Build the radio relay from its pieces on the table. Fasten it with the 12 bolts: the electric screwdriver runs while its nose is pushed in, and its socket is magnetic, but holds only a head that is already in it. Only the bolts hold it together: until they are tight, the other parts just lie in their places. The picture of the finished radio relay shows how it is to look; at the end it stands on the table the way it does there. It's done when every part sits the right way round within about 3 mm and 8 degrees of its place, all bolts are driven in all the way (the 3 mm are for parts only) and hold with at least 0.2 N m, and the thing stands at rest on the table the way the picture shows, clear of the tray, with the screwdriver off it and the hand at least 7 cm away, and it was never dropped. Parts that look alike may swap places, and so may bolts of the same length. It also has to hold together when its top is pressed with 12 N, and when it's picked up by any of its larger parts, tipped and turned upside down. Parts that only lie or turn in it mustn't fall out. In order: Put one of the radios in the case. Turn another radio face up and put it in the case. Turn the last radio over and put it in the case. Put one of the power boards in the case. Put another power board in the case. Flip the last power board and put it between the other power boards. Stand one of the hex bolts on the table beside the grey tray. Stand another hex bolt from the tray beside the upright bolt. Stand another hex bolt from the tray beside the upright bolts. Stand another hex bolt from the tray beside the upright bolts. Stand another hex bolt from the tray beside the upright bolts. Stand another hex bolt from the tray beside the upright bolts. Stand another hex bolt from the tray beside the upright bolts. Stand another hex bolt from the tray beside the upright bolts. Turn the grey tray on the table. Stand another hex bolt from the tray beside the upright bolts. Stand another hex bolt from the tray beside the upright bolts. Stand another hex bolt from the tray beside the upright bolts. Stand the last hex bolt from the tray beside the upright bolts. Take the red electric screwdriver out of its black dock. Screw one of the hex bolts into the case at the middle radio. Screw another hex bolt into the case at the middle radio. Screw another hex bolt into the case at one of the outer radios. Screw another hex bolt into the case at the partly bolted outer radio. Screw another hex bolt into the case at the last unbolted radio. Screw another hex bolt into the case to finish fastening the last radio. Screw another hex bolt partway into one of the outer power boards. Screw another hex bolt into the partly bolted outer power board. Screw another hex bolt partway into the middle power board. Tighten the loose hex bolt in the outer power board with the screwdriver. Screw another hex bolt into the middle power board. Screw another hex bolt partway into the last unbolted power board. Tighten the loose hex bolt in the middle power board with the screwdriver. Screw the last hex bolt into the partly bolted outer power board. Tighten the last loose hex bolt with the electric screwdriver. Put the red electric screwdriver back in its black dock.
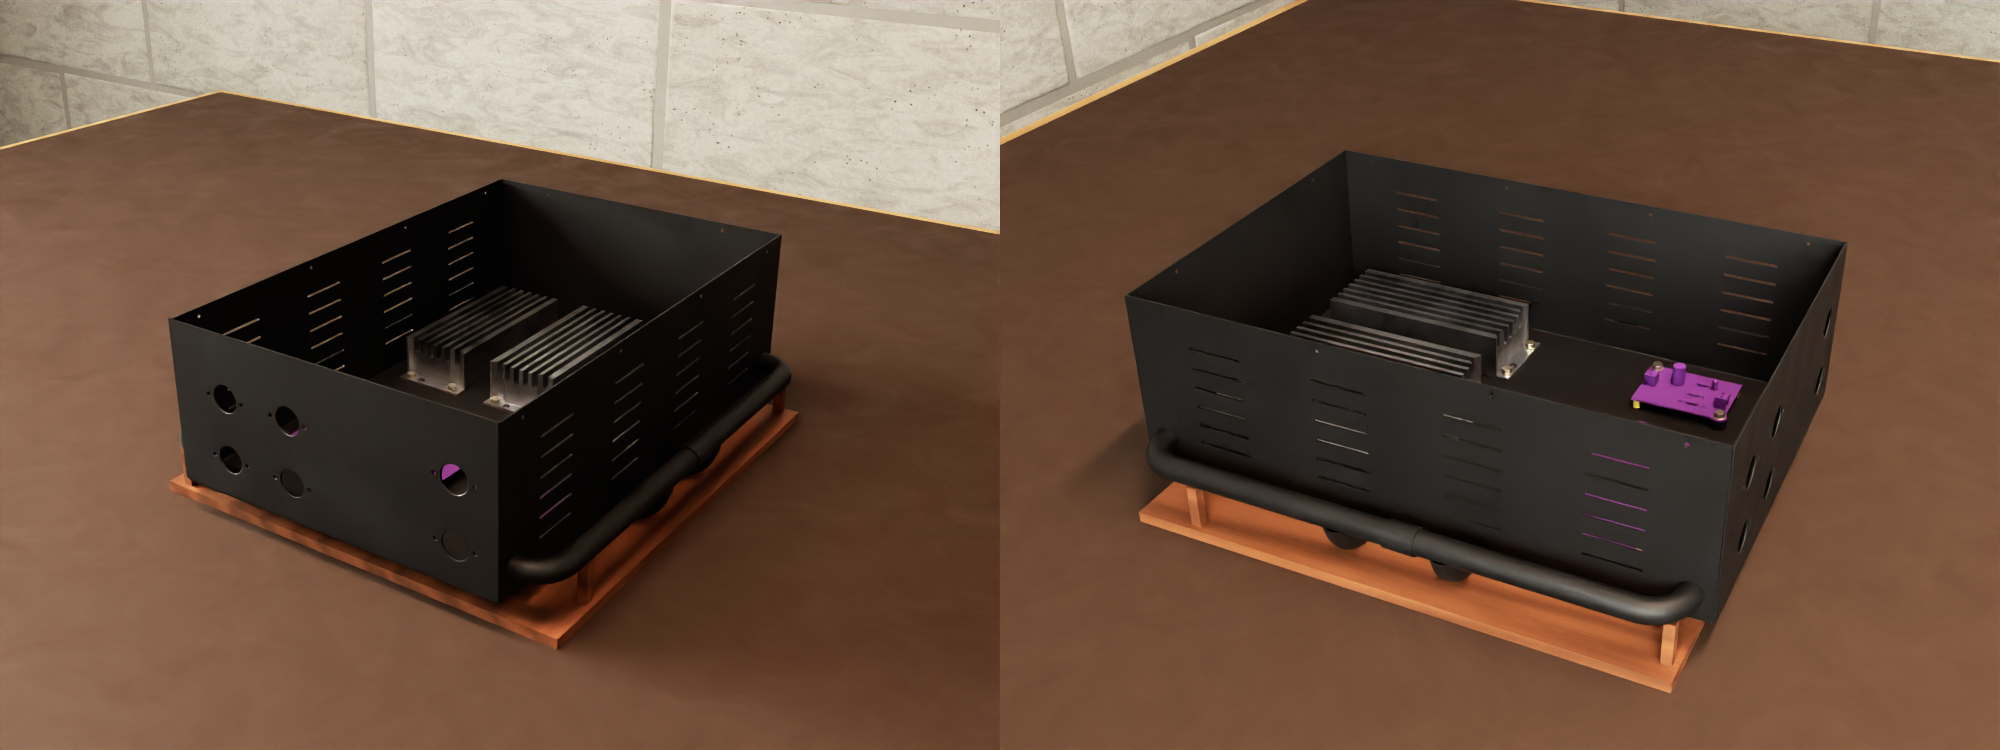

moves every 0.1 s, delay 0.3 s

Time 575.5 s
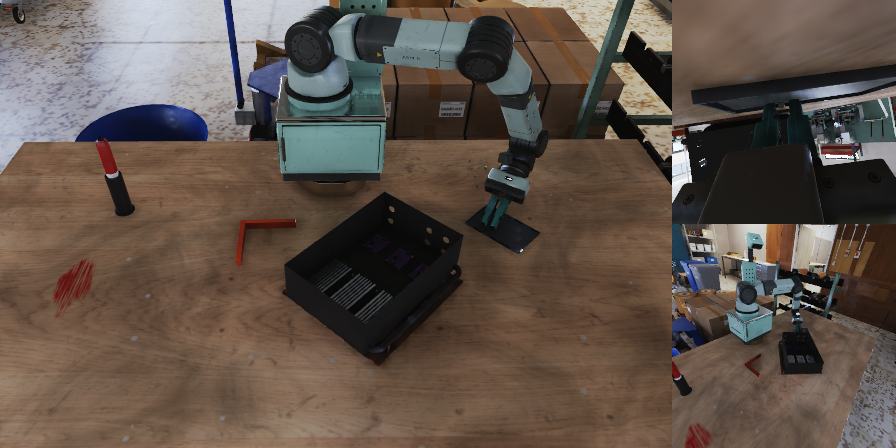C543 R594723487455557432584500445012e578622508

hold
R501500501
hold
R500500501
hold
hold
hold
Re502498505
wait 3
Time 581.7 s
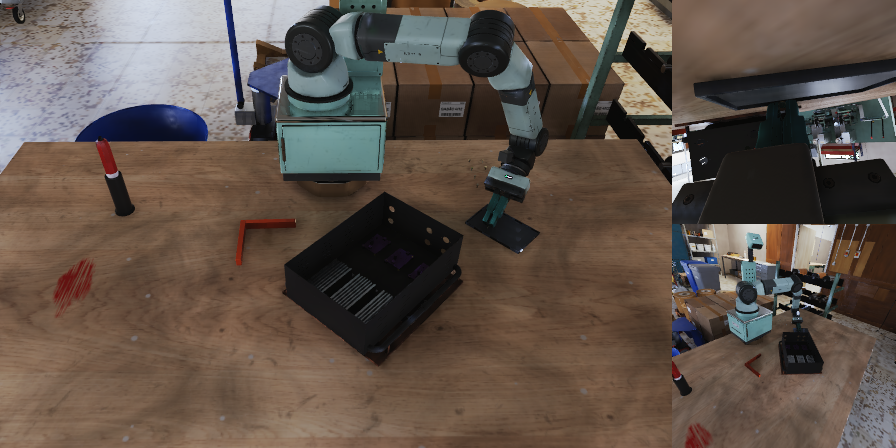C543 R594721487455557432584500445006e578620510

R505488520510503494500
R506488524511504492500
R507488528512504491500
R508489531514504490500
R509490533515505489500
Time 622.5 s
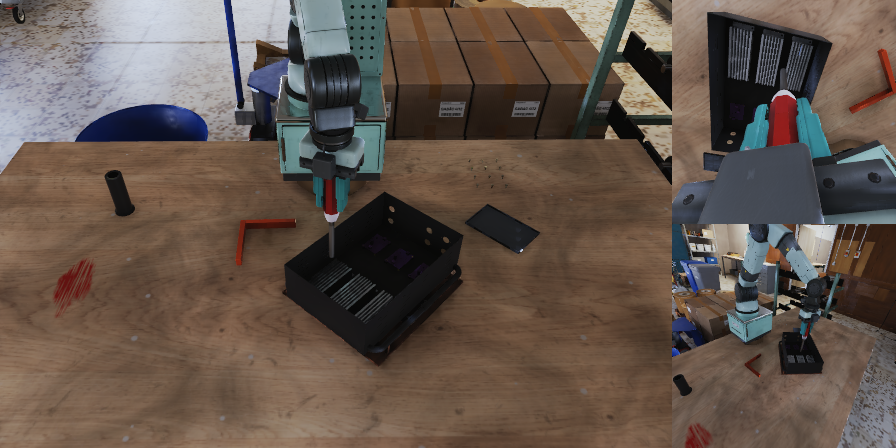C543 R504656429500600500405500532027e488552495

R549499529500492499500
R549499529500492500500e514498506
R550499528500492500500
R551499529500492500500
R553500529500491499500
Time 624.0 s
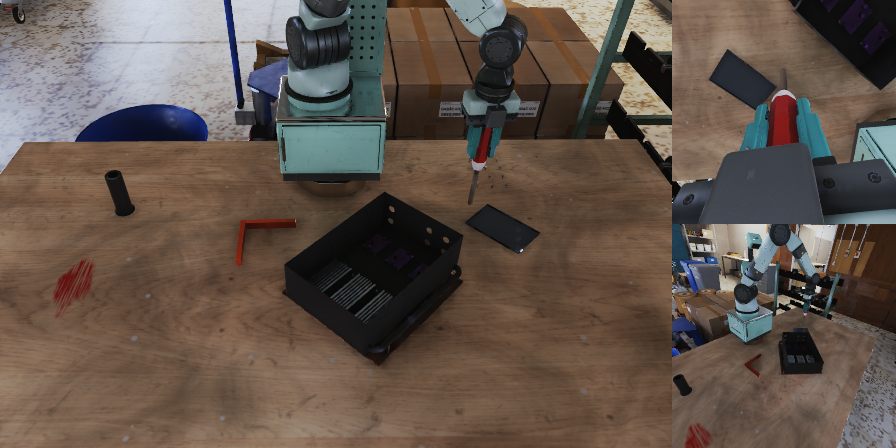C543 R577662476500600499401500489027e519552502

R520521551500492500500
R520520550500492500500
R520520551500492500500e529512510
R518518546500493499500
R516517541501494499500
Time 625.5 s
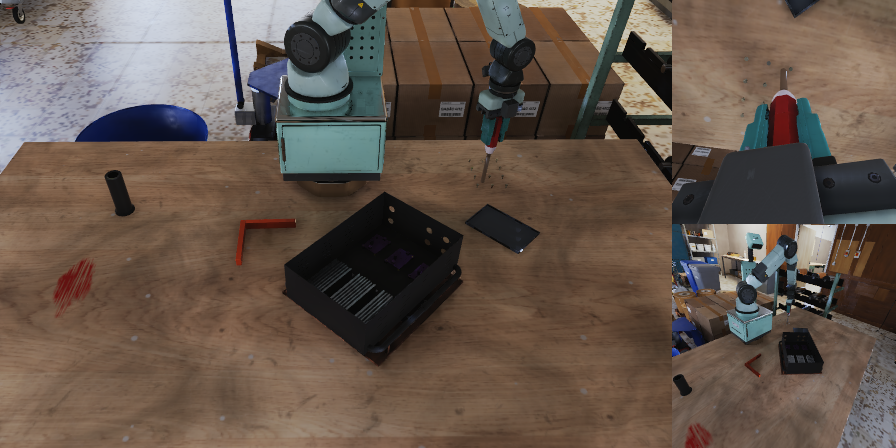C543 R599692530500600500408500461027e553567516

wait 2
R500500500
R500501500
R500502500
R500502501
hold
R500500500
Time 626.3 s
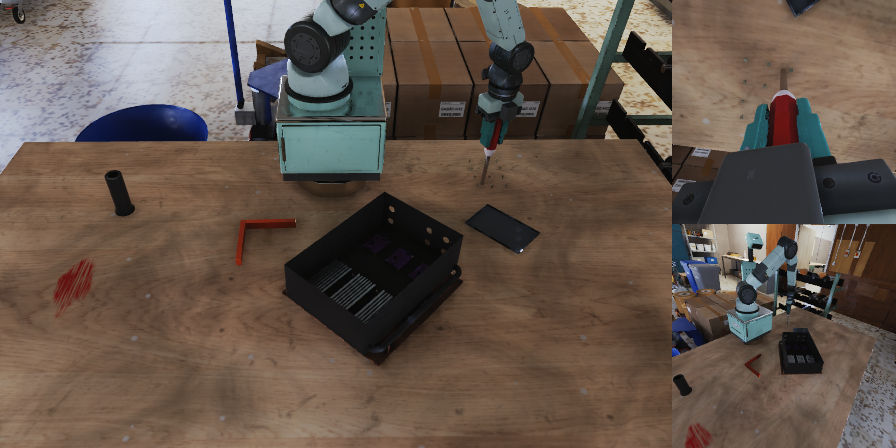C543 R599693530500600500408500461027e554567516

R500500500
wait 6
R500500500
hold
hold
R500500500
hold
R500500500
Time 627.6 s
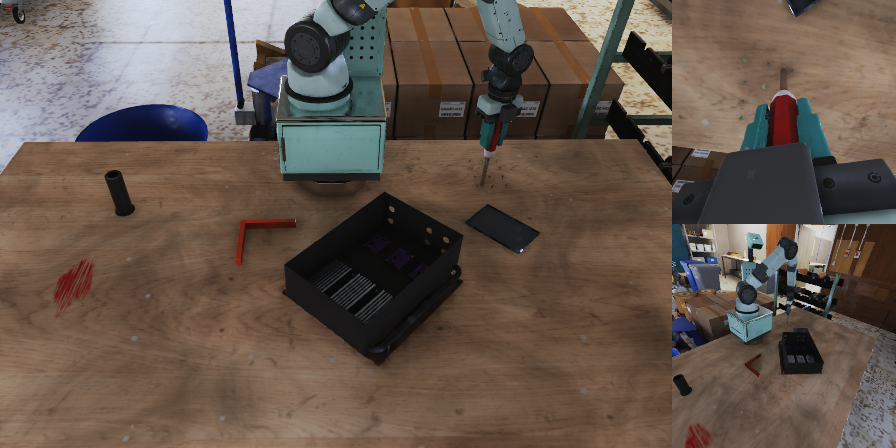C543 R599694530500600500408500461027e554568517

R500500500
hold
R500501500
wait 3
R500500500
hold
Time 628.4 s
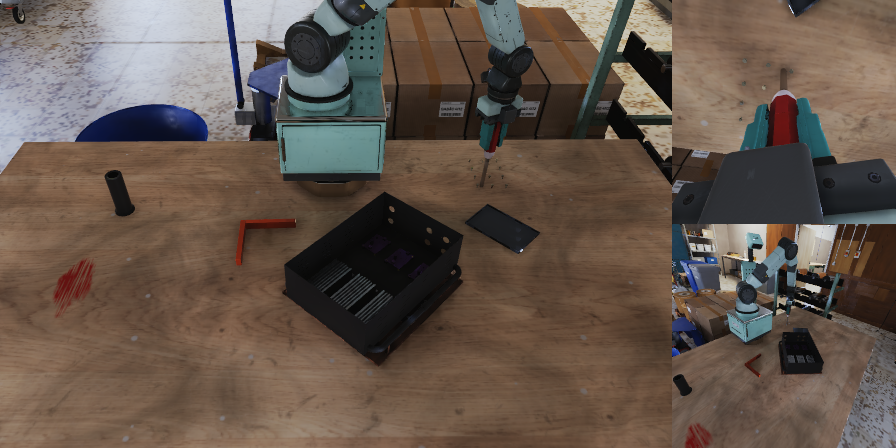C543 R599695530500600500408500461027e555568517

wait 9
Re503495525
hold
hold
hold
hold
hold
R500498499
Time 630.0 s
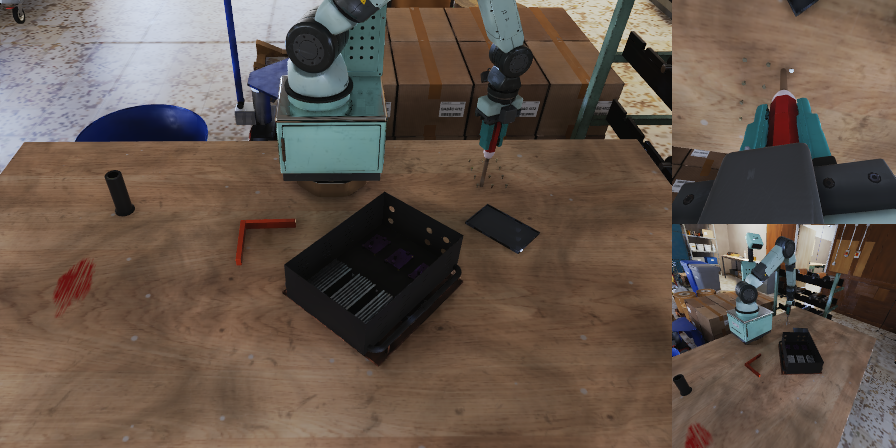C543 R599695530500600500408500461027e555567523

R500494499
R500490500
R500490500
R500493500
hold
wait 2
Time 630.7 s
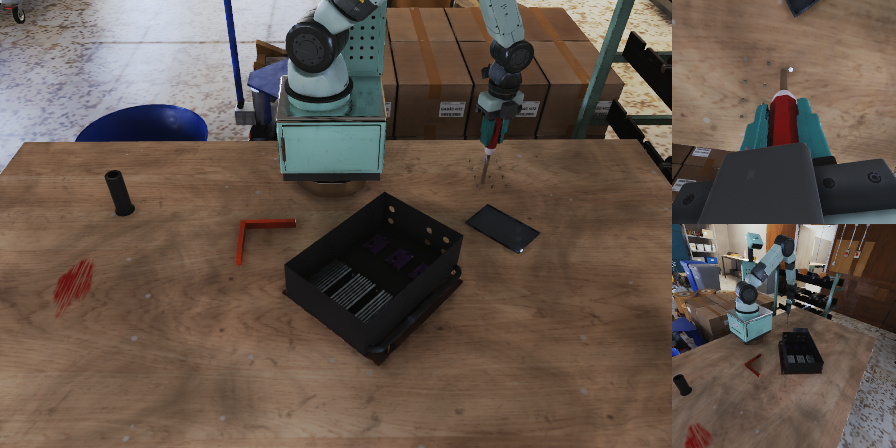C543 R598692530500600499408500461027e554565523

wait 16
R498499499
R496499499
R494500499
R494500499
R494500498
R496499498
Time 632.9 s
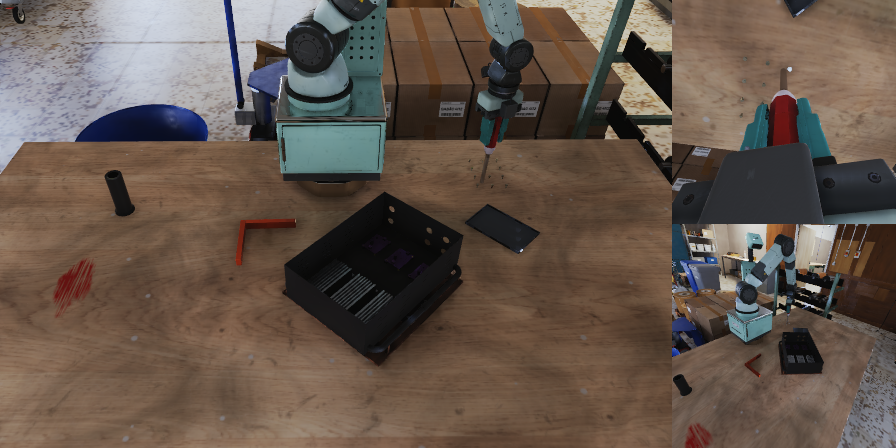C543 R598691530500600500408500461027e553565523

hold
R499499500
hold
hold
hold
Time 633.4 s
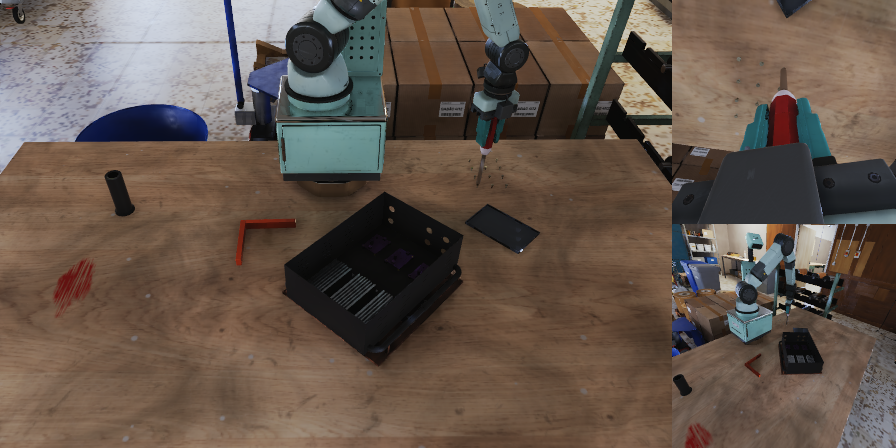C543 R596691529500600500408500461027e552564523

hold
hold
R501500500
R502500499
R502500498501500501500
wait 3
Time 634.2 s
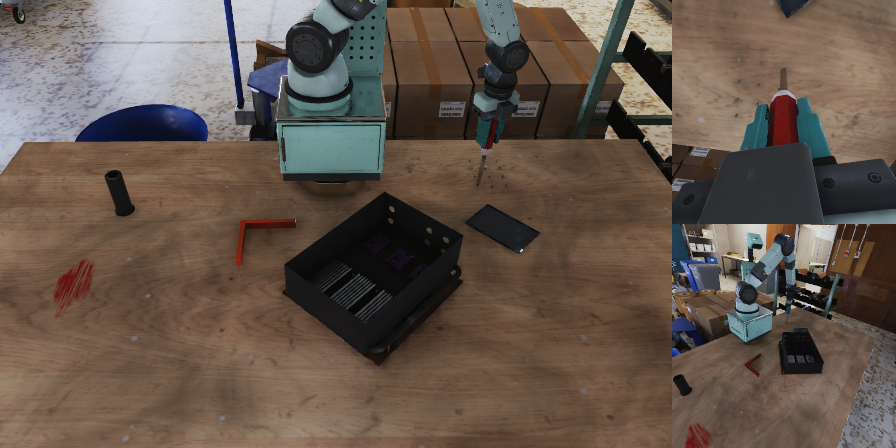C543 R596692529500600500408500461027e552564523

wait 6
R500500500
hold
hold
R500500500
hold
R500500500
R500500500
hold
R500500500
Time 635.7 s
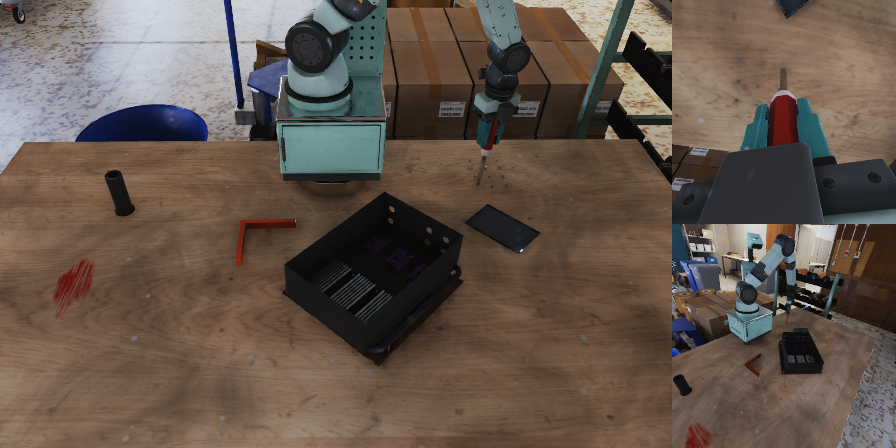C543 R596692529499600500408500461027e552565521

R500500500
R500501500
hold
hold
R500500500
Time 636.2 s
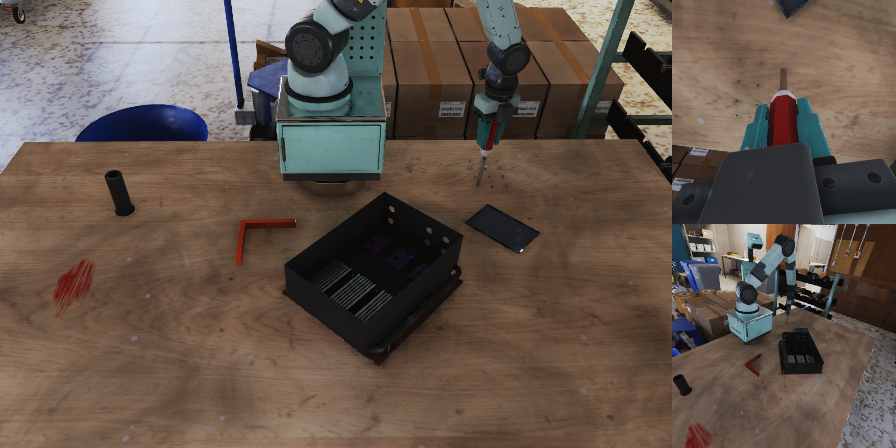C543 R596692529499600500408500461027e553565521

hold
hold
hold
hold
hold
Re502498517
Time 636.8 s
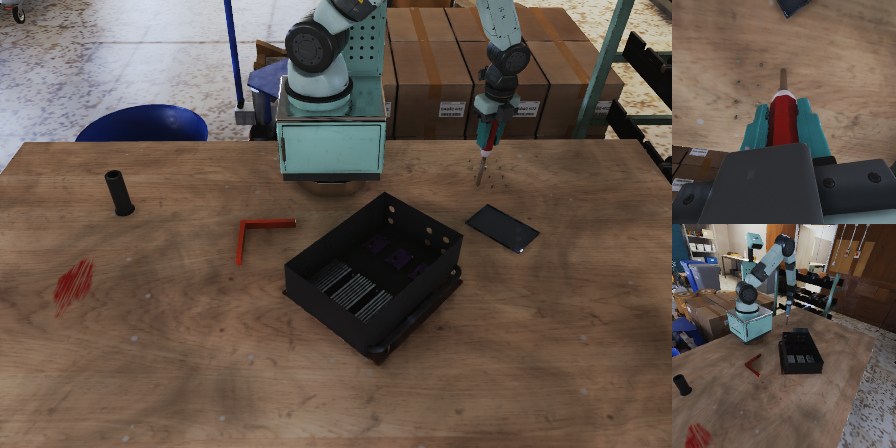C543 R596693529499600500408500461027e553565521

hold
hold
hold
hold
hold
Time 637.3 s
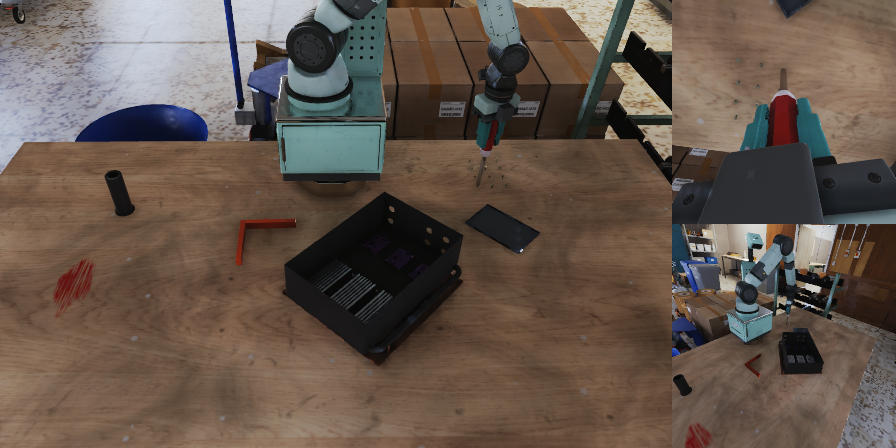C543 R596693529499600500408500461027e553564526

hold
hold
hold
hold
hold
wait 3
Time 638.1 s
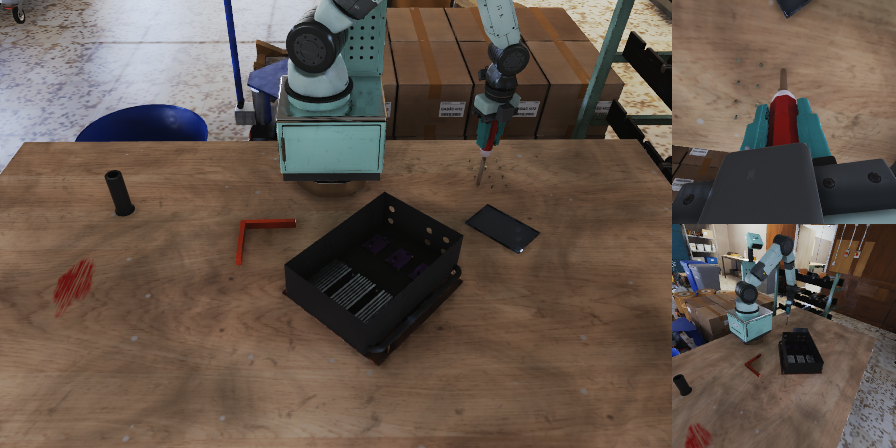C543 R596693529499600500408500461027e553565526

hold
hold
hold
hold
hold
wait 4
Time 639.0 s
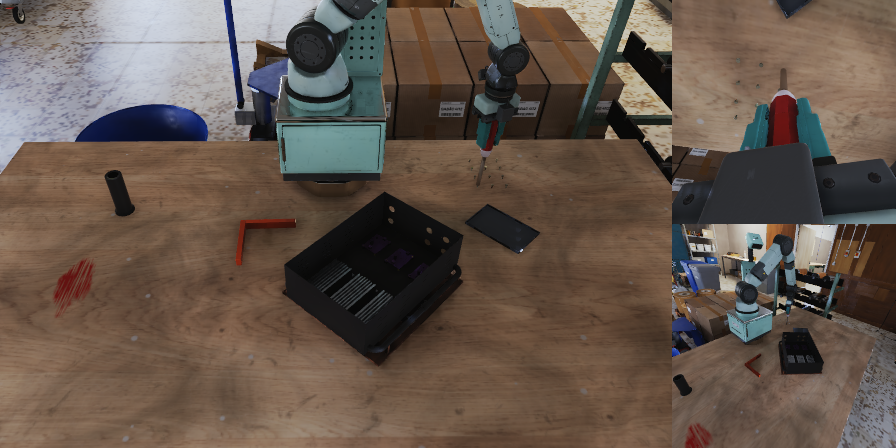C543 R596693529499600500408500461027e553565526

hold
hold
hold
hold
hold
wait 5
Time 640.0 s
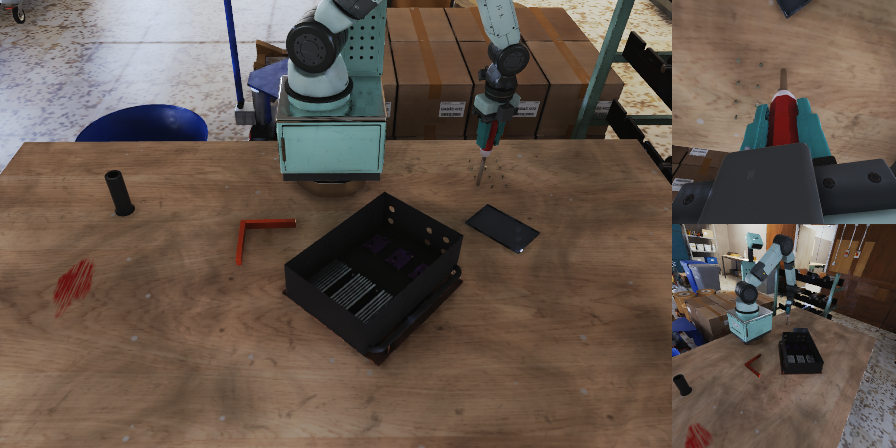C543 R596693529499600500408500461027e553565526

hold
hold
hold
hold
hold
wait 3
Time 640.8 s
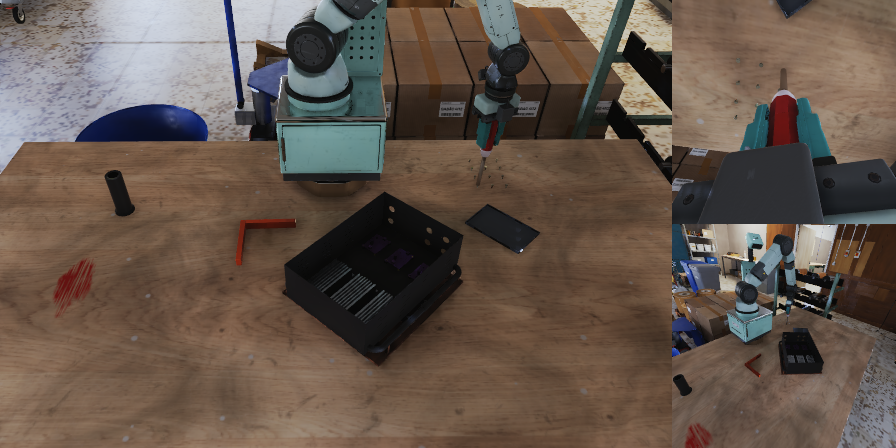C543 R596693529499600500408500461027e553565526

hold
hold
hold
hold
hold
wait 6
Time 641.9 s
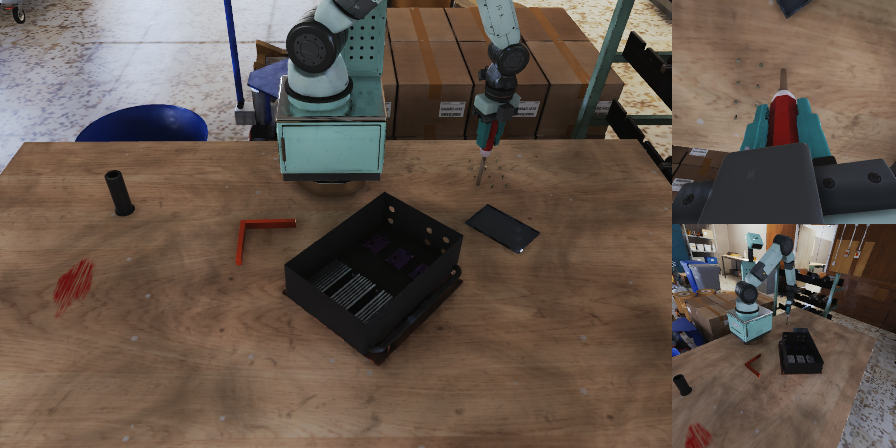C543 R596693529499600500408500461027e553565526

hold
hold
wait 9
R500495499
R500488498
R499482494500502500500
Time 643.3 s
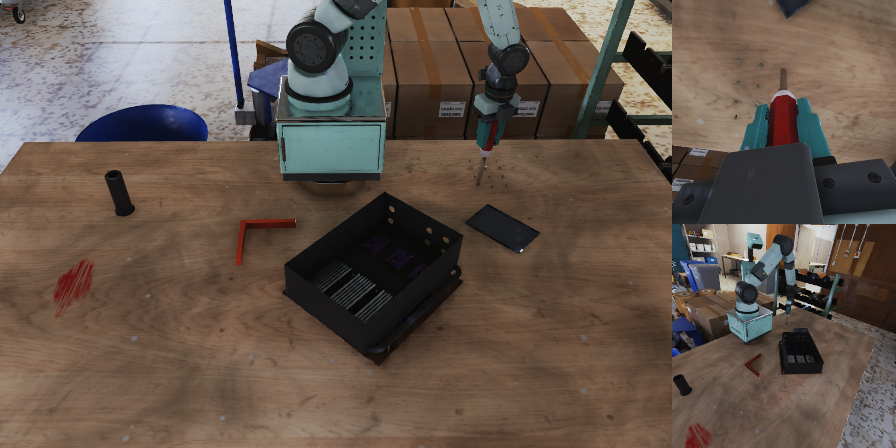C543 R596693529499600500408500461027e553565526

R497480488500504500500
R495478480500506500500
R492474473500507500500
R490470466500509500500
R488466461500511500500
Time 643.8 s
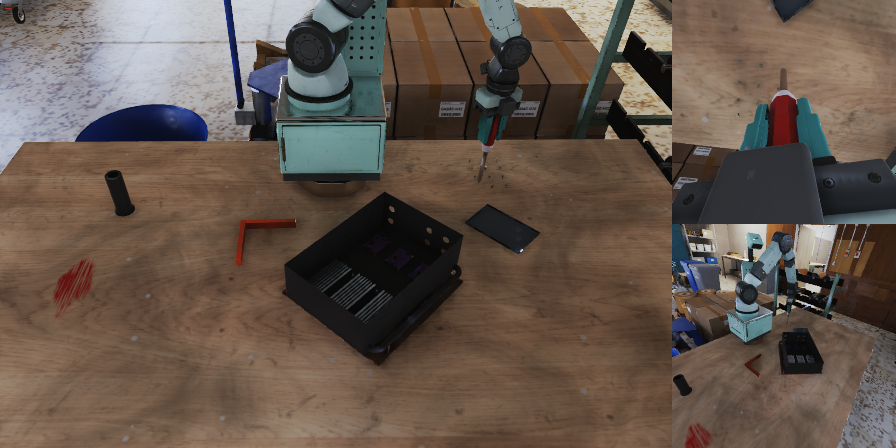C543 R595687526499600500407500464027e549561525

R487464459500512500500
R488465457499512500500
R487467456499512500500
R485470455500513500500
R479475454500514500500
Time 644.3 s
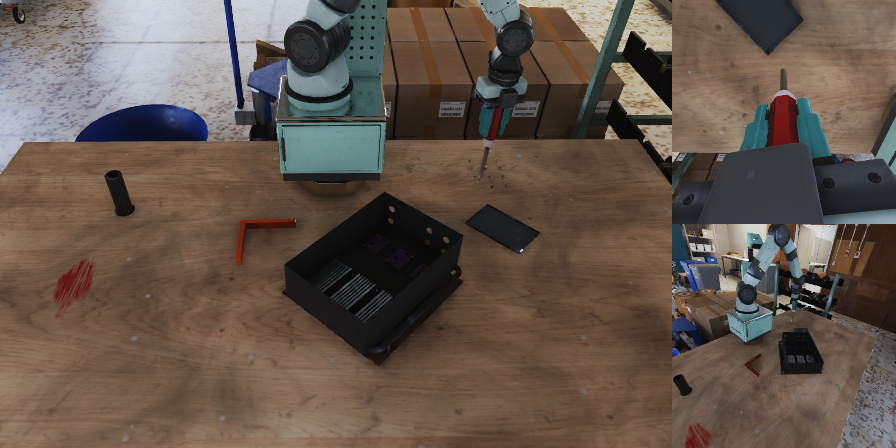C543 R590671509500600501402500480027e535553520

R474481452500515500500
R471489453499515500500
R470496453499515500500
R467499454500515500500
R465500456500515500500
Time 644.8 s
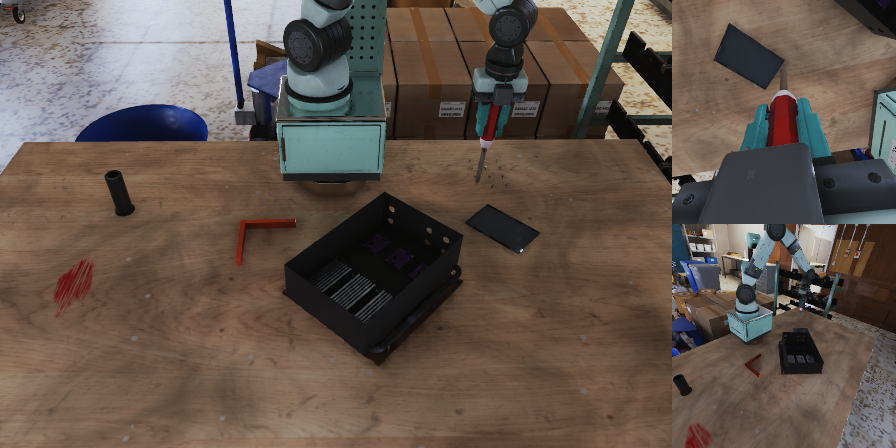C543 R580657485500600501400500504027e524549517

R462500457499516500500
R459502458499516500500
R457503461500516500500
R456505465500515501500
R454506469500515501500
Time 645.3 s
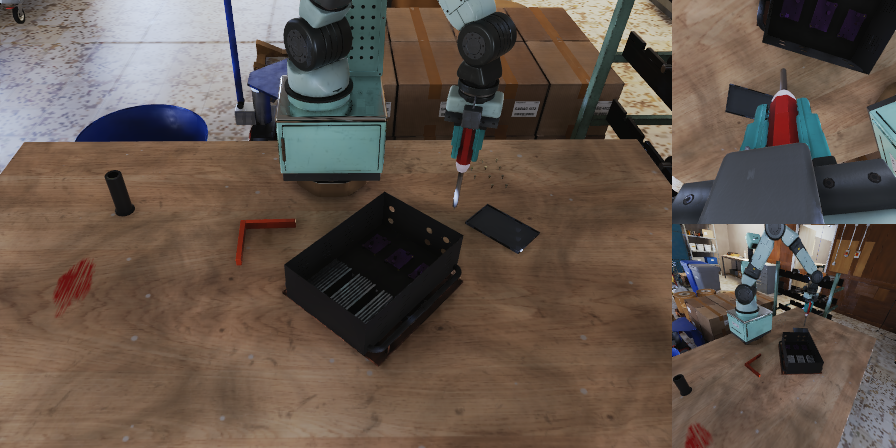C543 R563656462500600500405500531027e519549511

R455505472500514500500
R458506475499512500500
R464508479499510500500
R471514485500509500500
R476521486500508500500
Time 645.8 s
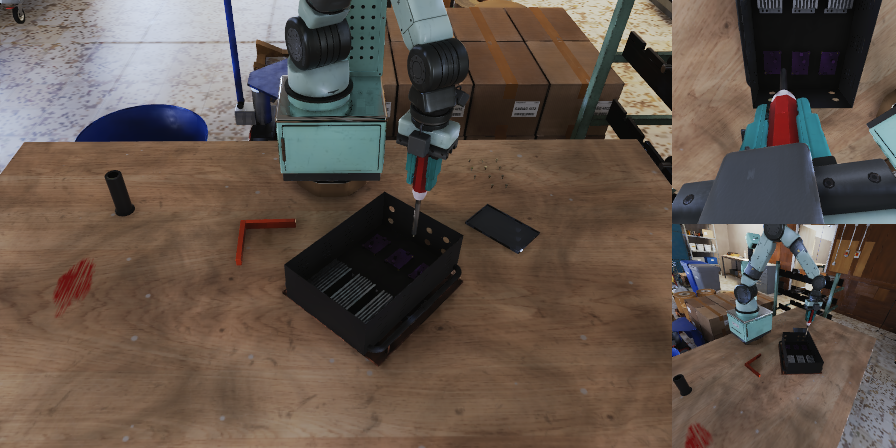C543 R540659445500600500417500555027e513550503

R483526490500505500500
R489529494500503501500
R494531497
R498533498
R499531499
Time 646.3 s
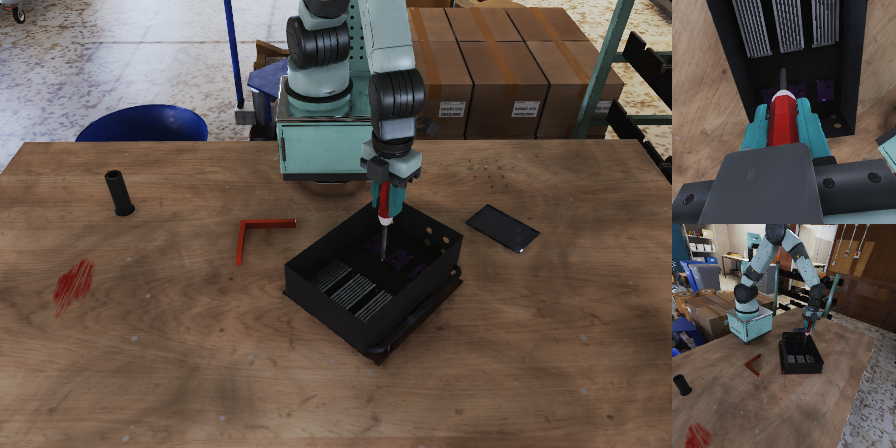C543 R526668437500600500426500567027e511554495

R500525500
R500514501
R500506501
hold
hold
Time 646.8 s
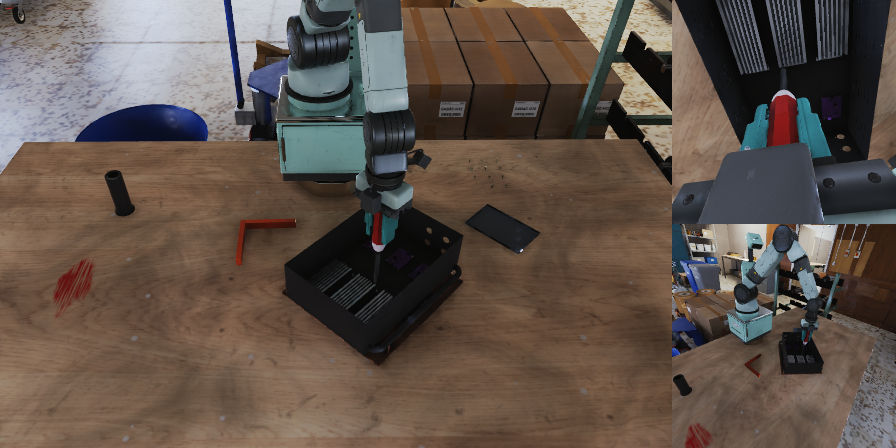C543 R524683436499600500427500568027e513561486

hold
hold
hold
hold
hold
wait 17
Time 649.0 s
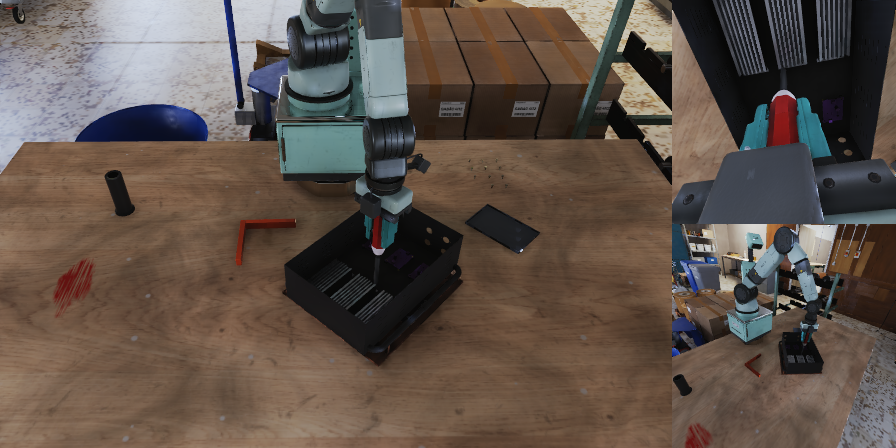C543 R524685436499600500426500568027e514562485

hold
hold
hold
hold
hold
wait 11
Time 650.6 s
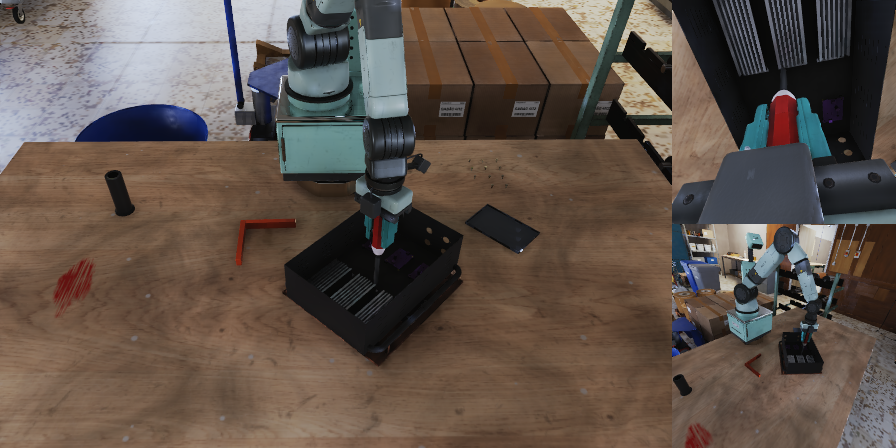C543 R524685436499600500426500568027e514562485

hold
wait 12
R499501499
R499502498
R499503498
R499502499
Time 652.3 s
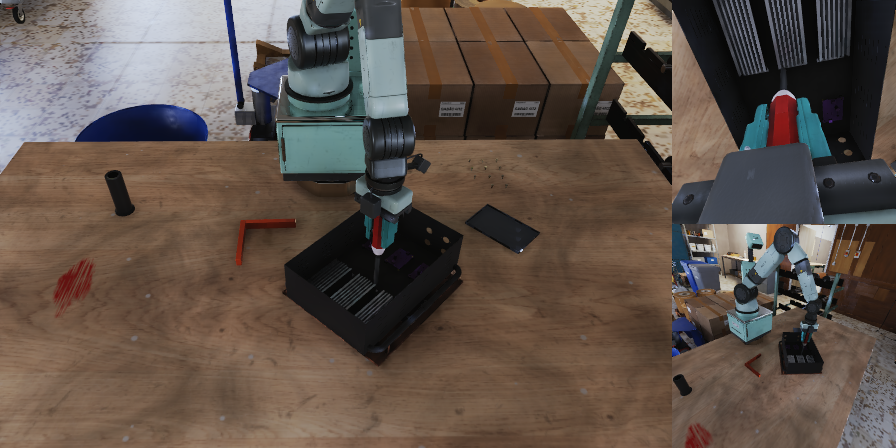C543 R524685436499600500426500568027e514562485

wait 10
R500500500
hold
R500500500
R500500500
R500501500
hold
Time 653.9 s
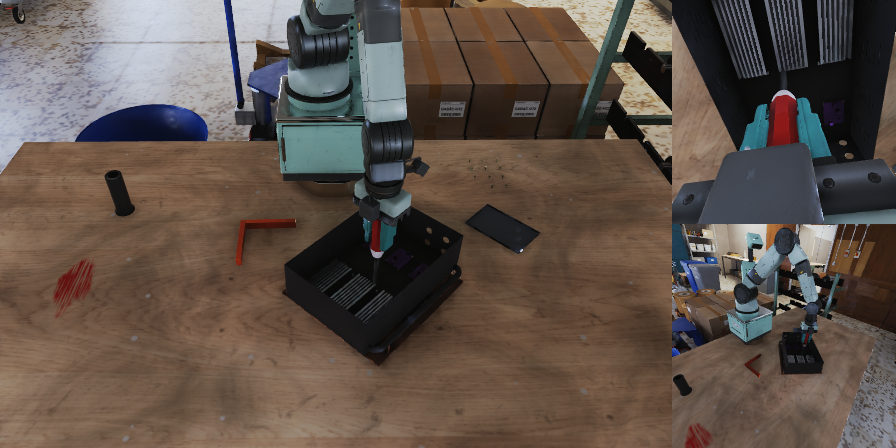C543 R524687435499600500426500568027e514563484

hold
R500500500
hold
hold
R500500500
hold
R500501500
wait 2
R500500500
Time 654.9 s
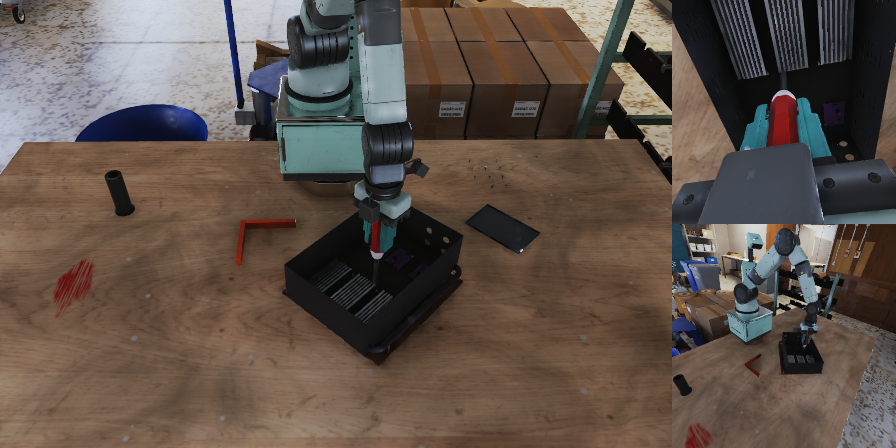C543 R524687435499600500426500568027e514563483

hold
R500500500
R500500500
hold
R500500500
R500500500
R500501500
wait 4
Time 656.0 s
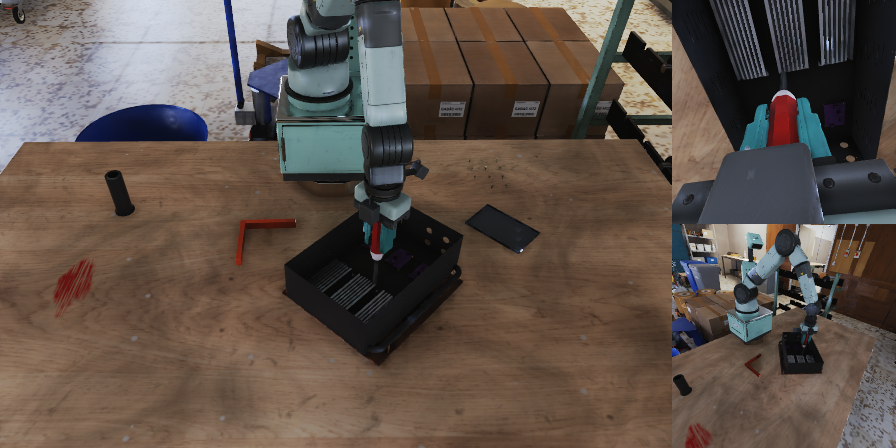C543 R524688435499600500426500568027e514564483

hold
R500500500
hold
hold
hold
hold
Re506500502
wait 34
R500501500
R500502500
R500503500
hold
R500503500
hold
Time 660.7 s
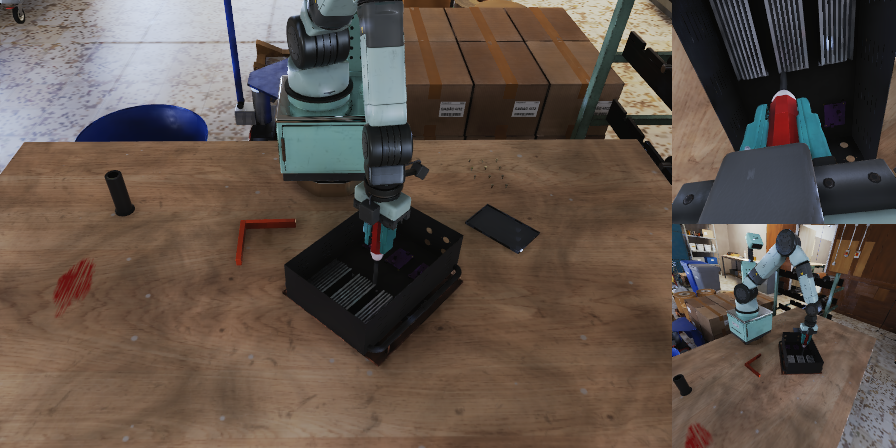C543 R524688435499600500426500568027e516564483

R500503500
hold
R500503500
hold
R500503500
